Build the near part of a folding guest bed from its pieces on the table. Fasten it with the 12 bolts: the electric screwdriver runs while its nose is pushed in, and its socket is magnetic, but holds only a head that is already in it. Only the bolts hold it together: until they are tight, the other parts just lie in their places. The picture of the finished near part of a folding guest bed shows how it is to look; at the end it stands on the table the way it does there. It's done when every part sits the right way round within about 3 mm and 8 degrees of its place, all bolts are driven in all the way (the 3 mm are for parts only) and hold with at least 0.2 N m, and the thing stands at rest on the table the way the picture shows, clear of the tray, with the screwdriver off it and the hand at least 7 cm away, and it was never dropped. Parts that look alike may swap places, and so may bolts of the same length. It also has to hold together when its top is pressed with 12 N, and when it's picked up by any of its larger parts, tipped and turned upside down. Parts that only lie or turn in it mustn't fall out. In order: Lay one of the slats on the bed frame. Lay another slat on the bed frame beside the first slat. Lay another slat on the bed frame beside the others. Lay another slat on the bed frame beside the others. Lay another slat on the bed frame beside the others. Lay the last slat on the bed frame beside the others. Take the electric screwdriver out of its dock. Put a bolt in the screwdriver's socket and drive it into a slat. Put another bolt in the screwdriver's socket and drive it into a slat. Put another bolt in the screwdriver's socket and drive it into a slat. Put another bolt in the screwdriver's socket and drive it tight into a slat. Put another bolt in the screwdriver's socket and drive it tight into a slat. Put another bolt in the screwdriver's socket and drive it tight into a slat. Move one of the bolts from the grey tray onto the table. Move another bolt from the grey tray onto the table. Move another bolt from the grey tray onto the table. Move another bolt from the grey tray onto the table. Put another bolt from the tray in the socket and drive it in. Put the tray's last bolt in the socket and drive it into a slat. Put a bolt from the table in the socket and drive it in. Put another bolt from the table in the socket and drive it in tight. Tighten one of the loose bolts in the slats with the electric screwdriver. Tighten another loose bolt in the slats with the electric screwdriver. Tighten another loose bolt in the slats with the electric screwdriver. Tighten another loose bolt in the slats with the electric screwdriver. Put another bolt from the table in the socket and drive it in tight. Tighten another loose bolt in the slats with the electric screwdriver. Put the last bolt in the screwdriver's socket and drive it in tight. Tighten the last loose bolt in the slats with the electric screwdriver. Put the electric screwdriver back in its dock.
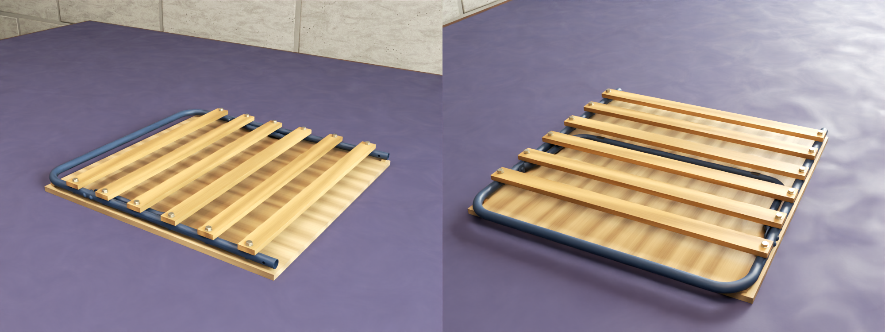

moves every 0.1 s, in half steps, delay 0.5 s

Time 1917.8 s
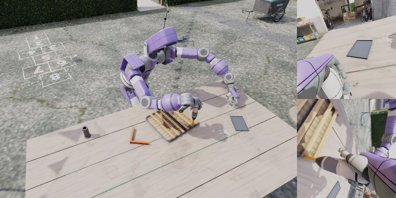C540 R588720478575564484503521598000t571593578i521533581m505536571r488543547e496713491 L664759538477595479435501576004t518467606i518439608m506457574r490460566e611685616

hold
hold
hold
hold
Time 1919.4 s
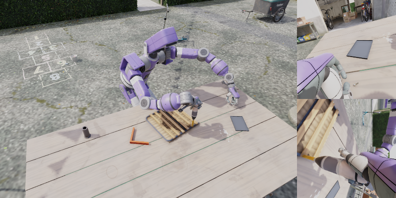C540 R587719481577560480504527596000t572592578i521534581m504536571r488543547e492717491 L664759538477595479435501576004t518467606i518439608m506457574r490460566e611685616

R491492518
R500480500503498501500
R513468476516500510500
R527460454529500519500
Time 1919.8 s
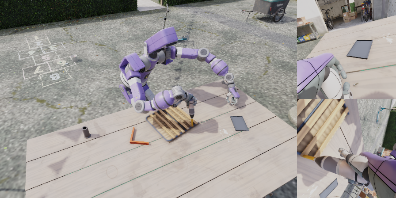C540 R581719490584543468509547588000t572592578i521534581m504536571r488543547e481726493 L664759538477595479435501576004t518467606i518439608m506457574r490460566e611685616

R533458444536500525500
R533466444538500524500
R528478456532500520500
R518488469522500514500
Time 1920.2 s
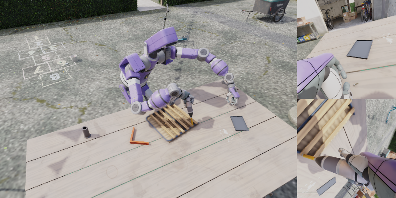C540 R580716492586539467510550586000t572592578i521534581m505536571r488543547e481725492 L664759538477595479435501576004t518467606i518439608m506457574r490460566e611685616

R509494482511502508500
hold
hold
hold
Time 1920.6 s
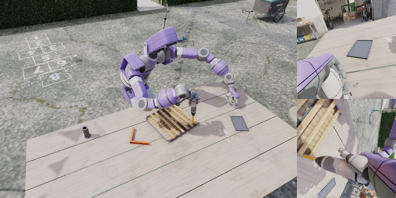C540 R586710481578559480504528596000t572592578i521534581m505536571r488543547e495711490 L664759538477595479435501576004t518467606i518439608m506457574r490460566e611685616

hold
hold
hold
hold
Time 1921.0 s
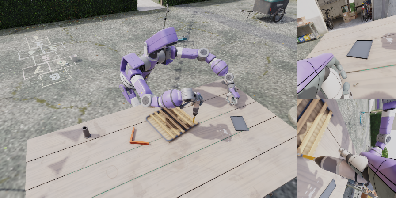C540 R588709478576564484503521598000t572592578i521534581m505536571r488543547e498708490 L664759538477595479435501576004t518467606i518439608m506457574r490460566e611685616

R498498501501500502500
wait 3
R499496503
R497482508501490502500
R493466519501480502500
R483460539500470500500
R471466556500464500500
R460476570499462503500e488496494
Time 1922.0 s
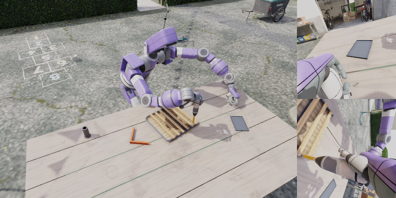C540 R588710478575564484503520598000t572592578i521534581m505536571r488543547e498708490 L664759538477595479435501576004t518467606i518439608m506457574r490460566e611685616

R453488578499464503500e474500488
R445498584501466502500e463510487
R441504586501468502500e461514488
R441508586502472504500e459514488
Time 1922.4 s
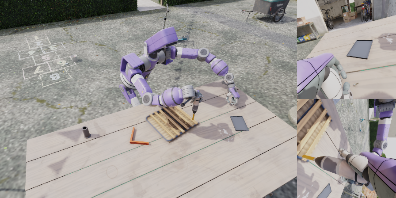C540 R586704485577563497487520597000t572592578i521534581m505536571r488543547e500704490 L664759538477595479435501576004t518467606i518439608m506457574r490460566e611685616

R441510586502474504500
R439512586501476502500
R440512584501478502500e474526501
R441514581501480502500
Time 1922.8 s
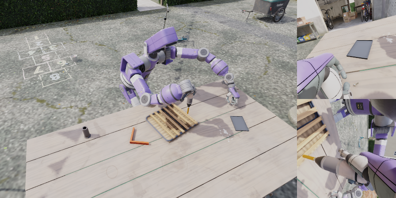C540 R576701502576563515464521591000t572592578i521534581m505536571r488543547e493706488 L664759538477595479435501576004t518467606i518439608m506457574r490460566e611685615

R441518581502480504500
R444522578502482504500
R448526573501484502500
R454528562501488502500
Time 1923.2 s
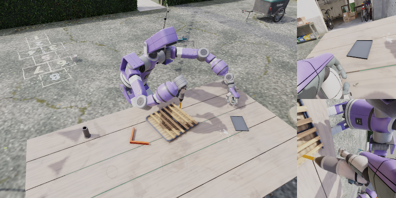C540 R563704520572563528449521583000t572592578i521534581m505536571r488543547e487711487 L664759538477595479435501576004t518467606i518439608m506457574r490460566e611685615

R464528546501490502500
R479518526
hold
hold
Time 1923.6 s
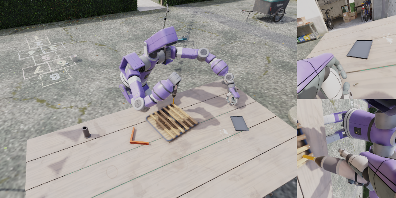C540 R552708537568564537439521576000t572592578i521534581m505536571r488543547e483717489 L664759538477595479435501576004t518467606i518439608m506457574r490460566e611685615

hold
hold
hold
hold
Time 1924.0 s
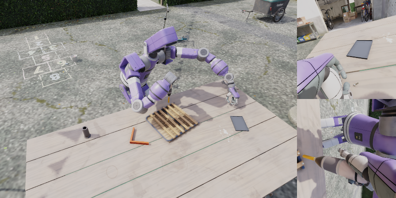C540 R545713546566563541434521573000t572592578i521534581m505536571r488543547e480721490 L664759538477595479435501576004t518467606i518439608m506457574r490460566e611685615

R500498500498500501500
hold
hold
hold
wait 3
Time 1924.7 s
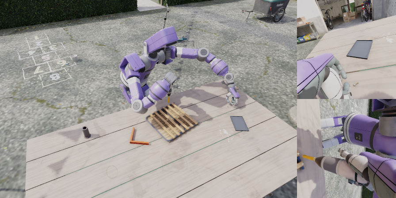C540 R545713546565563541434521572000t572592578i521534581m505536571r488543547e481721490 L664759538477595479435501576004t518467606i518439608m506457574r490460566e611685615

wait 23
R498502496
R497508495
R497510493
R495510494
R495510494
R497510493
hold
hold
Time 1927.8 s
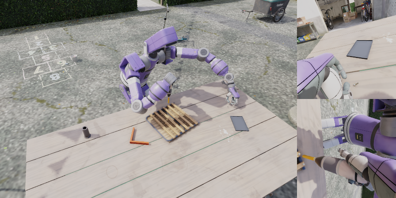C540 R545714545565563541434521572000t572592578i521534581m505536571r488543547e479722490 L664759538477595479435501576004t518467606i518439608m506457574r490460566e611685615

hold
hold
hold
hold
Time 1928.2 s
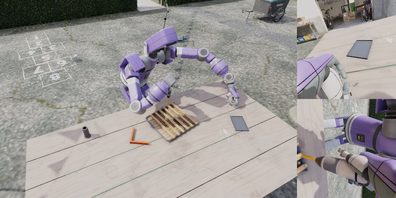C540 R544716544565563541434521572000t572592578i521534581m505536571r488543547e477723490 L664759538477595479435501576004t518467606i518439608m506457574r490460566e611685615

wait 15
R497500499
R497502499
R497502499
R500502500
R500502500
R500502500
Re496494495
R500500500
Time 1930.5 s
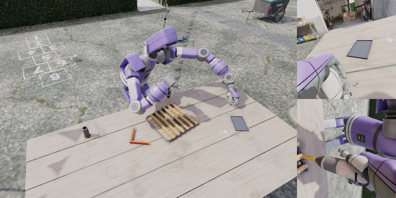C540 R544717544565563541434521572000t572592578i521534581m505536571r488543547e477723490 L664759538477595479435501576004t518467606i518439608m506457574r490460566e611685615

R499500498
R499502498
hold
R500498500
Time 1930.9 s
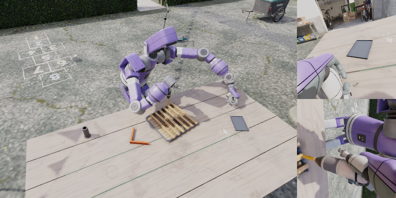C540 R544718544565563541434521572000t572592578i521534581m505536571r488543547e476723490 L664759538477595479435501576004t518467606i518439608m506457574r490460566e611685615

R500498500
hold
hold
hold
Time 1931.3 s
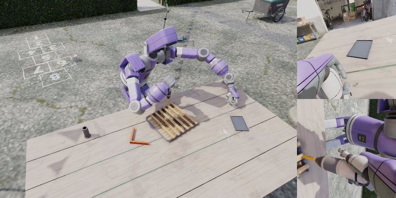C540 R544718543565563541434521572000t572592578i521534581m504536571r488543547e476723490 L664759538477595479435501576004t518467606i518439608m506457574r490460566e611685615

hold
hold
hold
R500500500
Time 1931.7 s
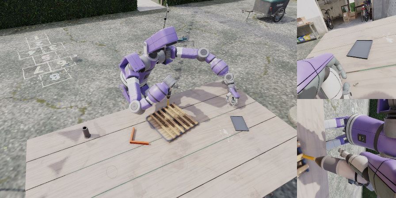C540 R544718543565564541434521572000t572592578i521534581m505536571r488543547e476723490 L664759538477595479435501576004t518467606i518439608m506457574r490460566e611685615

R500504500
R500506500
R501508502
R501510502
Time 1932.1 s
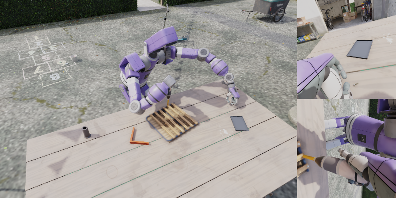C540 R544718543565564541434521572000t572592578i521534581m505536571r488543547e476723490 L664759538477595479435501576004t518467606i518439608m506457574r490460566e611685615

hold
R502508499
hold
R500504500
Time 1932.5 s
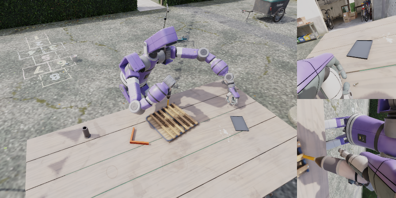C540 R544718543565564541434521572000t572592578i521534581m504536571r488543547e476723490 L664758538477595479435501576004t518467606i518439608m506457574r490460566e611685615

hold
hold
hold
hold
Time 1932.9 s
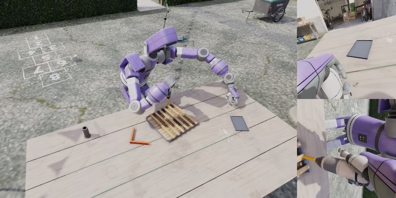C540 R544719544565564541434521572000t572592578i521534581m504536571r488543547e476723491 L664759538477595479435501576004t518467606i518439608m506457574r490460566e611685615

hold
hold
hold
R500506500
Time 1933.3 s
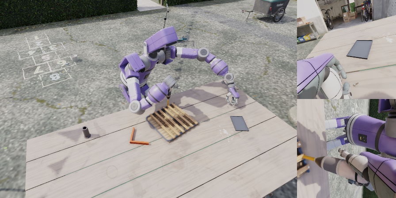C540 R544719544565564541434521572000t572592578i521534581m504536571r488543547e476723490 L664759538477595479435501576004t518467606i518439608m506457574r490460566e611685615

R500508500
hold
hold
hold
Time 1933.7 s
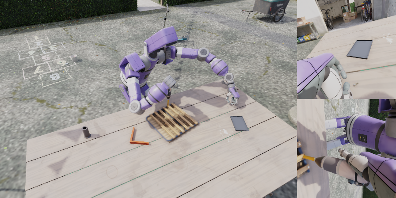C540 R544719544565564541434521572000t572592578i521534581m504536571r488543547e476723491 L664759538477595479435501576004t518467606i518439608m506457574r490460566e611685615

R500506500
hold
hold
hold
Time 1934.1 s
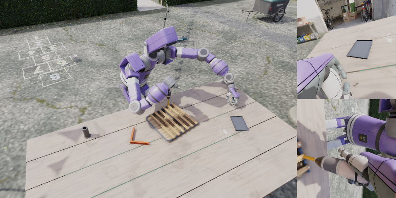C540 R544720544565564541434521572000t572592578i521534581m504536571r488543547e476724491 L664759538477595479435501576004t518467606i518439608m506457574r490460566e611685615

R500506500
hold
hold
hold
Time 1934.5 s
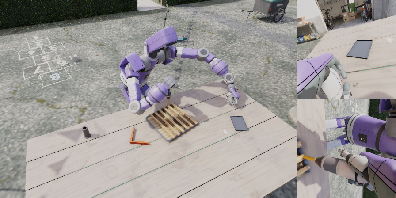C540 R544720544565564541434521572000t572592578i521534581m504536571r488543547e476724491 L664759538477595479435501576004t518467606i518439608m506457574r490460566e611685615

hold
hold
hold
hold
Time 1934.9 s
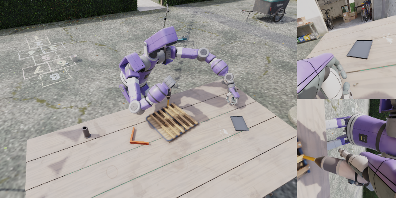C540 R544720544565564541434521572000t572592578i521534581m504536571r488543547e476724491 L664759538477595479435501576004t518467606i518439608m506457574r490460566e611685615

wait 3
R500502500
R501498497
R501496488509500500500
R503496474518500500500
R504498458528500502500
R506500448533500504500
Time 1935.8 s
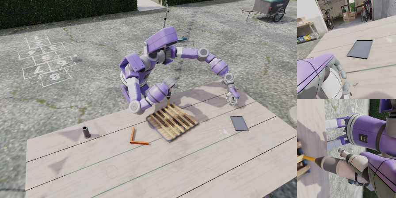C540 R544720544565564541434521572000t572592578i521534581m504536571r488543547e476724491 L664759538477595479435501576004t518467606i518439608m506457574r490460566e611685615

R506504444537500504500
R506508444537500504500
R504508454530500503500
R504504467523502502500
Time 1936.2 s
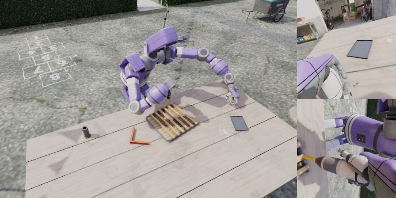C540 R545719540564561546434514574000t572592578i521534581m504536571r488543547e473725491 L664759538477595479435501576004t518467606i518439608m506457574r490460566e611685615

R503492488507502501500
R500476509493500499500
R497462535475500499500
R494456556462500498500
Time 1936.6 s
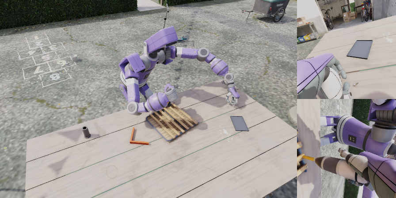C540 R546719529563548561434492574000t572592578i521534581m504536571r488543547e471729493 L664759538477595479435501576004t518467606i518439608m506457574r490460566e611685615

R492460566455500495500e522456476
R492470566455500495500
R494482547465500497500
R496490533478500500500
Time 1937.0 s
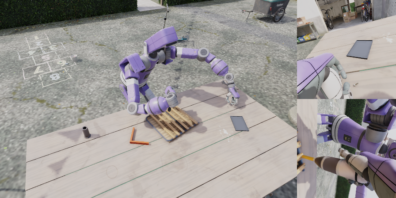C540 R546717528563546562434490574000t572592578i521534581m504536571r488543547e473727492 L664759538477595479435501576004t518467606i518439608m506457574r490460566e611685615

R496496515489500501500
hold
hold
hold
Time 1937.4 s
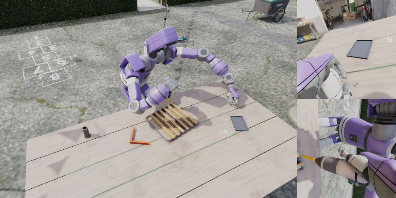C540 R545710541565561545434516574000t572592578i521534581m504536571r488543547e478719488 L664759538477595479435501576004t518467606i518439608m506457574r490460566e611685615

hold
hold
hold
hold
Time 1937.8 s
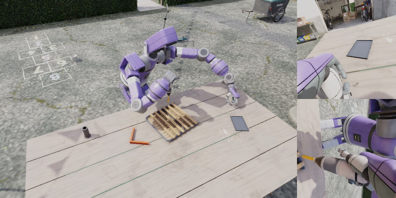C540 R544710544565564541434521573000t572592578i521534581m504536571r488543547e480718488 L664759538477595479435501576004t518467606i518439608m506457574r490460566e611685615

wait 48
L496504497
L489510492
L485516487
L484520485500502500500
L485522487
L490520489
L495516494
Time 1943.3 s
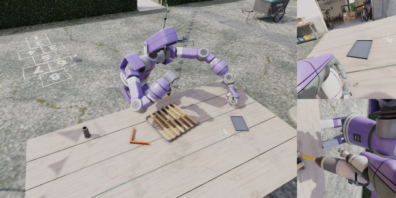C540 R544710544565564541434521572000t572592578i521534581m504536571r488543547e480718488 L664759538477595479435501576004t518467606i518439608m506457574r490460566e611685615

L497514499
L498508501
hold
L500500500
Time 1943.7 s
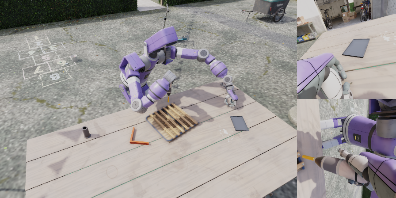C540 R544710544565564541434521572000t572592578i521534581m504536571r488543547e480718488 L661763535477595480435501576004t518467606i518439608m506457574r490460566e611687613

hold
hold
hold
L500500500
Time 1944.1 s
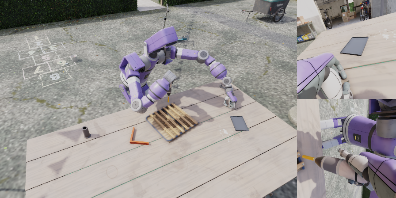C540 R544710544565564541434521572000t572592578i521534581m504536571r488543547e480718488 L660766535477595480436501576004t518467606i518439608m506457574r490460566e611689613

L500502500
hold
L500502500
L500502500
hold
L500502500
L501504502
hold
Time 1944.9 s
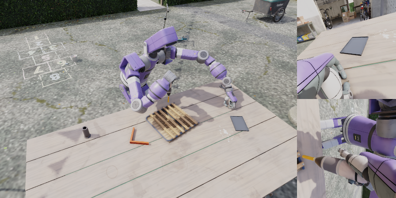C540 R544710544565564541434521572000t572592578i521534581m504536571r488543547e480718488 L660766535477595479435501576004t518467606i518439608m506457574r490460566e611689613

L500500500
hold
hold
hold
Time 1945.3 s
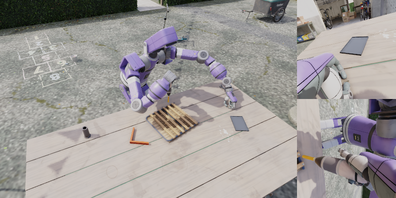C540 R544710544565564541434521572000t572592578i521534581m504536571r488543547e480718488 L660767534477595479435501576004t518467606i518439608m506457574r490460566e611690612

Lt499501501
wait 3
L499504503
hold
Lt500498499i500502499m500500499r500500499
L500504500t501496498i501504498m500500497r500500497
Li501504498
Lm500500497r500500497
L500502500t500498500i500502500m500500497r500500497
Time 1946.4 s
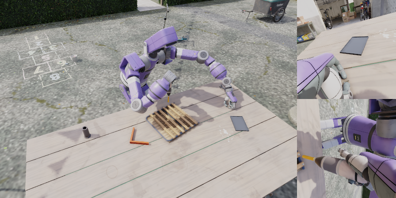C540 R544710544565564541434521572000t572592578i521534581m504536571r488543547e480718488 L660767535477595479435501576003t518466606i518439608m506457574r490460566e611689613

Lm500500497
Lt500498500m500500497r500500497
Li500502500m500500497
Lt499498500m500500497r500499497
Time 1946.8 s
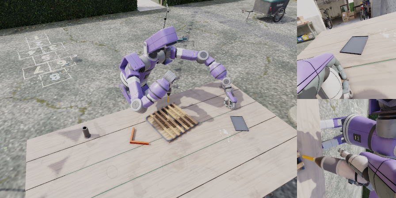C540 R544710544565564541434521572000t572592578i521534581m504536571r488543547e480718488 L660767535477595480435500576000t518463604i519443606m506457571r490460563e611690612

Li500502500m500500497
Lt499498500i500502500r500499498
Lt500498500m500499498r500499498
Lt500498500i500502500
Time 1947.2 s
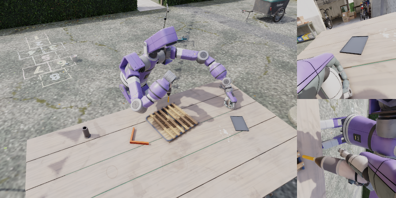C540 R544710544565564541434521572000t572592578i521534581m504536571r488543547e480718488 L660767535477595479435501576000t519461604i519444606m506457567r490460559e611690613

Lt500497500m500499499r500499499
Lm500499499
Lt500497499i500503499
hold
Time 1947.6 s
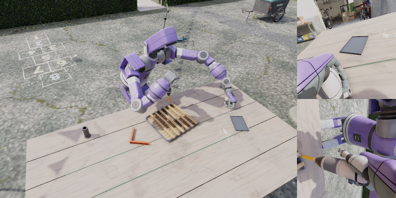C540 R544710544565564541434521572000t572592578i521534581m504536571r488543547e480718488 L660767535477595479435501576000t518460604i519446606m506456564r490458557e611690613

hold
hold
L500498500i500502499m500500501
L500494500t500498499r500500501
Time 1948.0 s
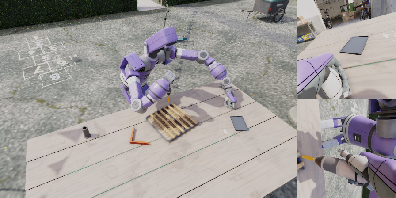C540 R544710544565564541434521572000t572592578i521534581m504536571r488543547e480718488 L660767535477595479435501576000t518459605i519446607m506455563r490457556e611690613

L500486500m500501502r500500502
L500478500t500499500i500501500m500501502r500501502
L500468500m500501502r500501502
L500464500m500500502
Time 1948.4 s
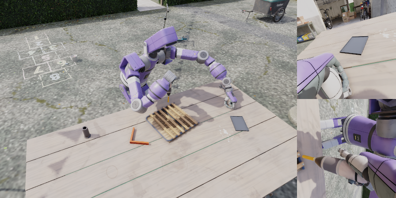C540 R544710544565564541434521572000t572592578i521534581m504536571r488543547e480718488 L660767535477595480436501576000t518459605i519446607m506455563r490457556e611689613

L502472499i500502499m500500502r500500502
L500488500
hold
Lm500500501
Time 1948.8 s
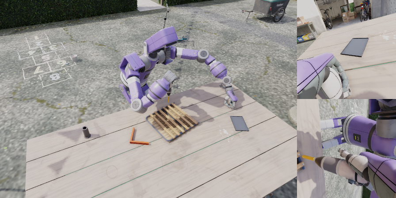C540 R544710544565564541434521572000t572592578i521534581m504536571r488543547e480718488 L660763535477595479435501576000t518459605i519446607m506456565r490458558e611686614

hold
hold
hold
hold
